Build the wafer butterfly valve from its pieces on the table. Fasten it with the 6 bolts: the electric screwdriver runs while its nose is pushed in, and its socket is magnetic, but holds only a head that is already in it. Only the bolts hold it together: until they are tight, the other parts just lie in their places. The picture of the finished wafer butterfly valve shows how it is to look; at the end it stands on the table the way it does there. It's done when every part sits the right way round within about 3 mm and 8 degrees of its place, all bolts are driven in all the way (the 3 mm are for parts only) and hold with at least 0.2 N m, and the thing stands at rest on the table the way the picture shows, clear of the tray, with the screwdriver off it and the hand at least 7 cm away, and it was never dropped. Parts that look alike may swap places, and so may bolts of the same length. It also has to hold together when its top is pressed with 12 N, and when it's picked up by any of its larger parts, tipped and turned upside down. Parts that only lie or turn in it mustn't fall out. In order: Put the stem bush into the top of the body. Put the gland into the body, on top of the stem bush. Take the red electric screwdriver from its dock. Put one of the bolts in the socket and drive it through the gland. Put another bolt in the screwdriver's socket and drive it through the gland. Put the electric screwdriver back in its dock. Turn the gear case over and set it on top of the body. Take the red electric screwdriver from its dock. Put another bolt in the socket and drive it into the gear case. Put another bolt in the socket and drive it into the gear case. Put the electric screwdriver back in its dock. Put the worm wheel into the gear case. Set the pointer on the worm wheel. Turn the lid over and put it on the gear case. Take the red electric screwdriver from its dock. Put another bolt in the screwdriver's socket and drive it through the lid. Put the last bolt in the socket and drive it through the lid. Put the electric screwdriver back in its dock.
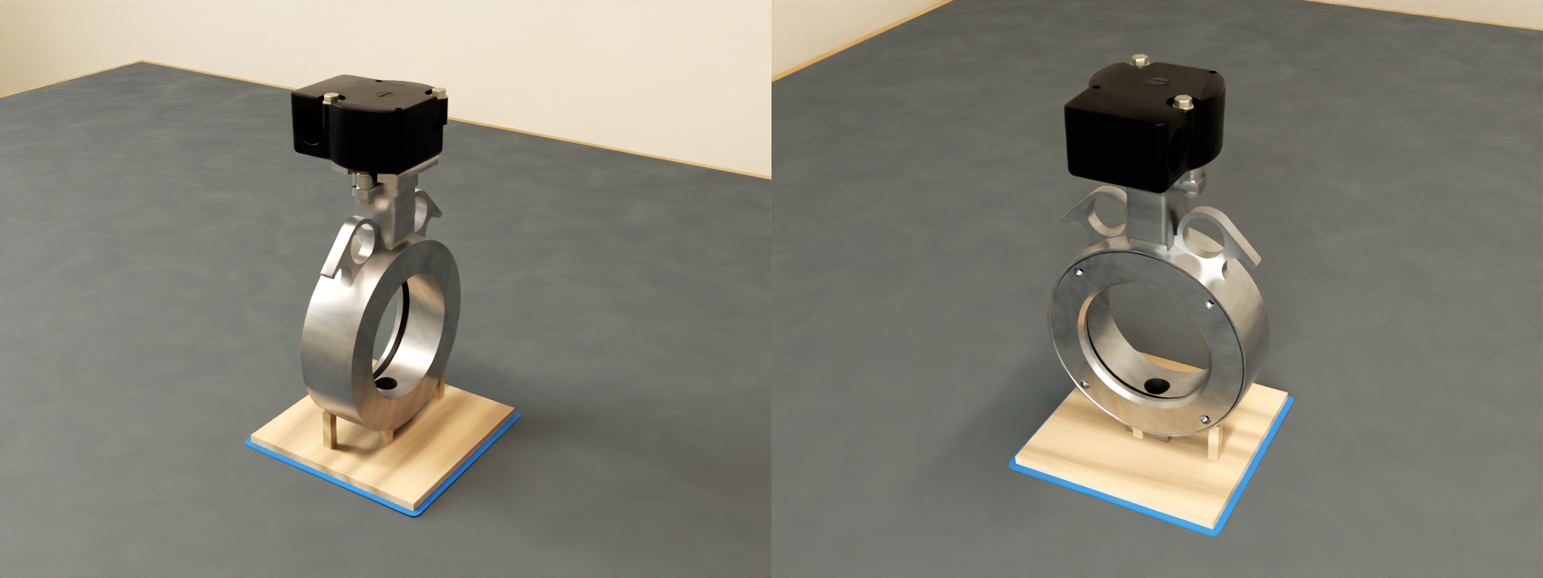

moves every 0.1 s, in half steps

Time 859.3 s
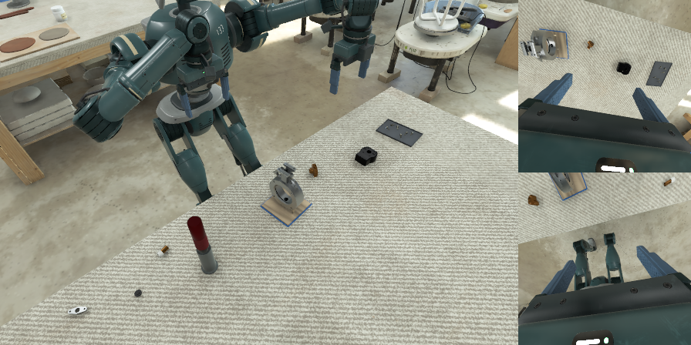C547 R458630437503600501423503436110e404608398 L557626452500600500577500564110e556592523

hold
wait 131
R497504497500508500500e487492501
R493508490500518500495e472482501
R488514483500532500500e453470503
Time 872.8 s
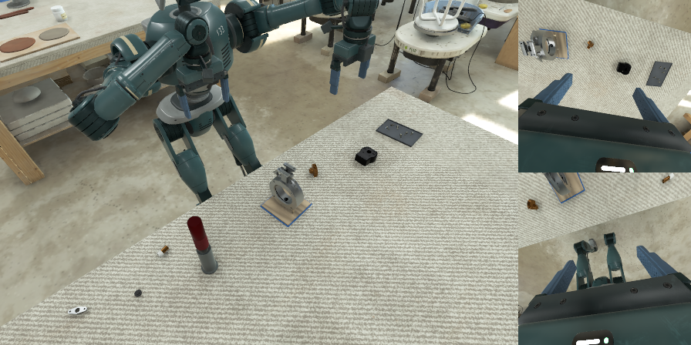C547 R458631436503600501419503442110e401606398 L557627452500600500577500564110e556593523

R481522478500548500490e439462505
R477526473500556500500e432464510
R475526469500560500496e440480509
R477528469500560500500
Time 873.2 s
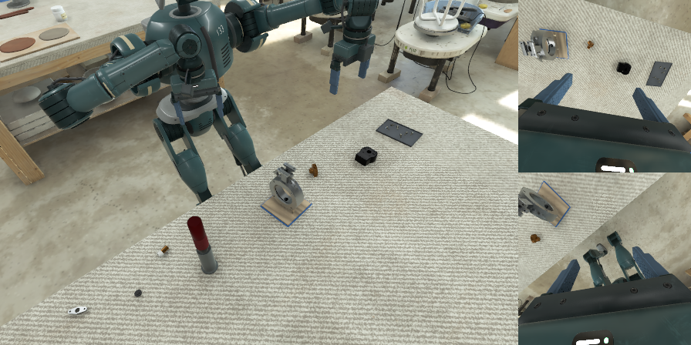C547 R453636430503600499402503479096e387599400 L557626452500600500577500564110e556593523

R479528468500560500496
R476528467500562500500
R476528467500562500495
R477528469500560500500
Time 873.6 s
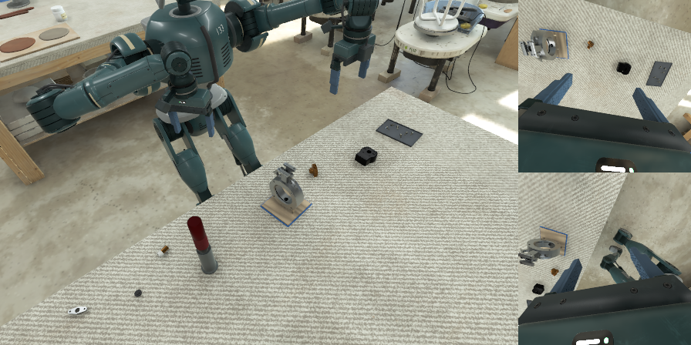C547 R449643423502600498404503527087e379603401 L557626452500600500577500564110e556592523

R476530471500560500496e460510509
R475530469500562500500
R475528469500562500496
R477530469500560500500
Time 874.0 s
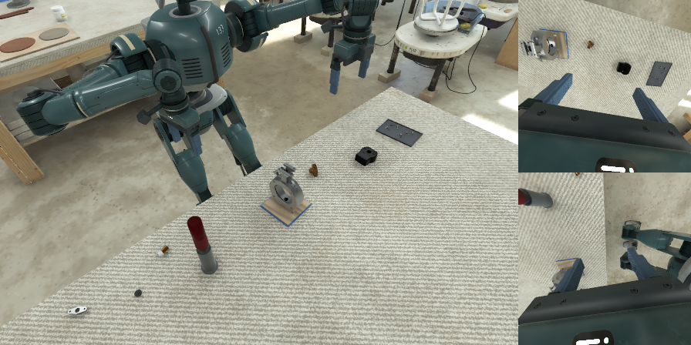C547 R444649416501600497427503568079e370606403 L557626452500600500577500564110e556592523

R477530469498560501495
R477528469498560501500
R478528466500560500496
R479528468500560500500
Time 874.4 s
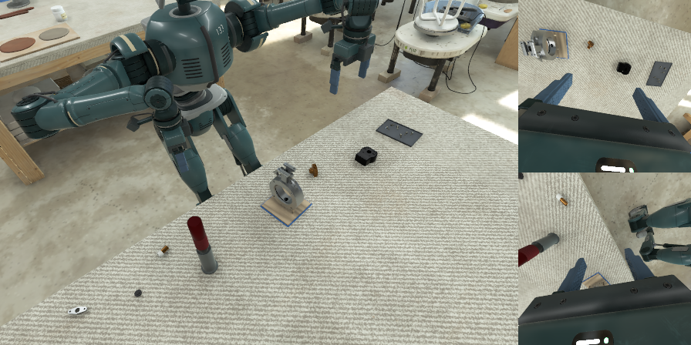C547 R439656408499600497465503594070e364610405 L557626452500600500577500564110e556592523

R478528470500560500496
R477528469500560500500e475506513
R477528469500560500495
R477526469498560501500
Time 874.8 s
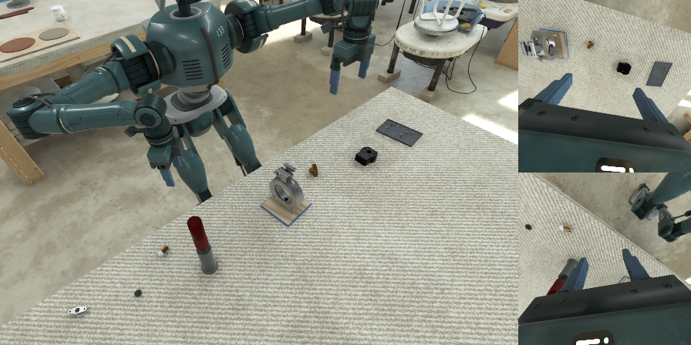C547 R434662401498600498512502599061e359612408 L557627452500600500577500564110e556593523

R477528469498560501496
R478528470500560500500
R478528470500560500496
R478528470500560500500
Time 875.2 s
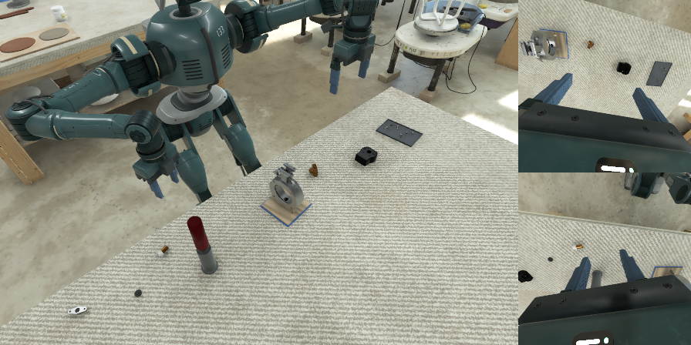C547 R429668394496600499555503583053e355615410 L557626452500600500577500564110e556593523

R477530469500560500495
R477532469500560500500e488502508
R475532469498562501496
R478530470498562501500
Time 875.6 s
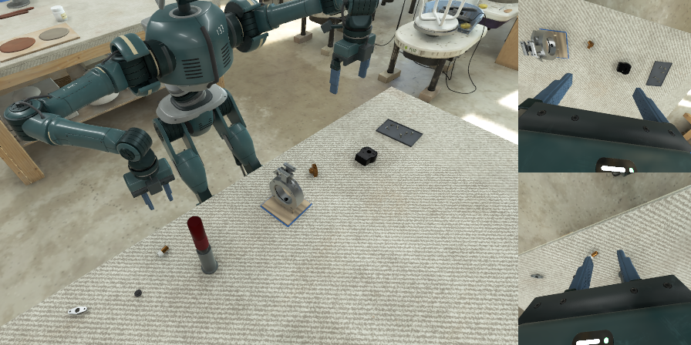C547 R423675386496600500587503549044e352616411 L557626452500600500577500564110e556592523

R478530470500562500496
R477528469500560500500
R475526469500560500496
R478526470500560500500
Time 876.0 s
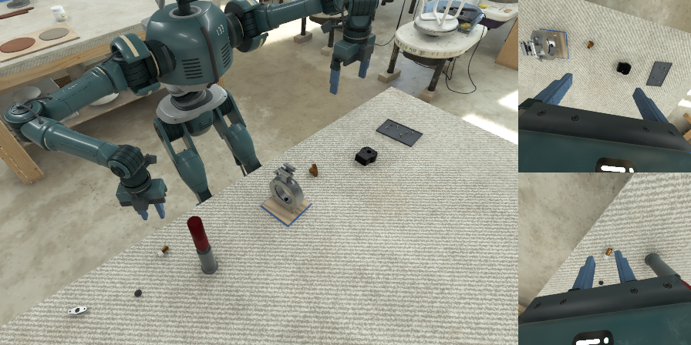C547 R418682380496600503600504503036e351617412 L557626452500600500577500564110e556592523

R479528468498560501496
R479528468498558501500
R479526472500556500500
R483520477500544500500
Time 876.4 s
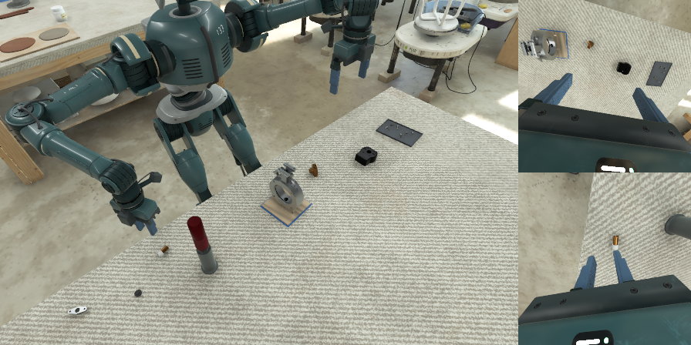C547 R412688373497600504591504459032e350619413 L557626452500600500577500564110e556592523

R489512485500530500500
R495506493500514500500
R498502496498504501503
hold
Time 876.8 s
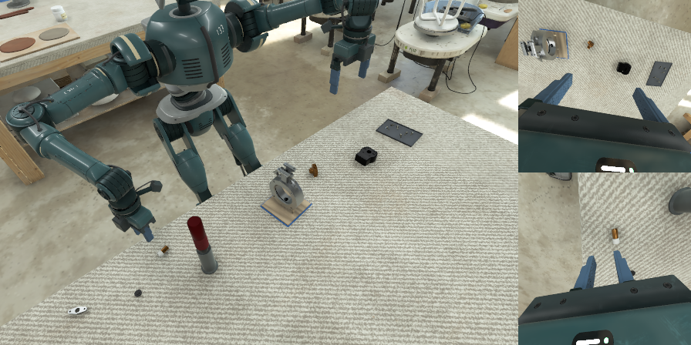C547 R411690371498600504584504446035e351619412 L557626452500600500577500564110e556592523

R501500502500500500495
hold
R500500500
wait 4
B502500500
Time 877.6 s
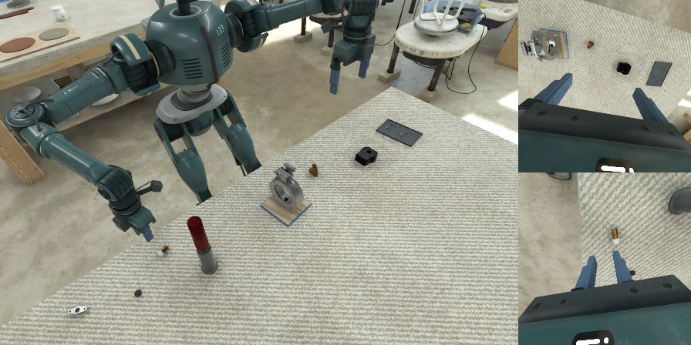C547 R411690371498600504584504446030e351619412 L557626452500600500577500564110e556592523

B511500500
B521500500
B524500500
B515500500
